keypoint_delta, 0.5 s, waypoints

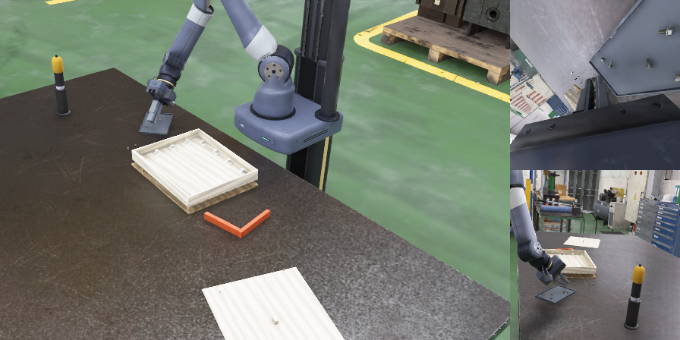R -297 1019 1901, -28 68 -68, 42 72 55, 6. Base. Camera 1062, 3 54 84, 100 -5 0

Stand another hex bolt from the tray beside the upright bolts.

R477489464547528514520517519 B500500500
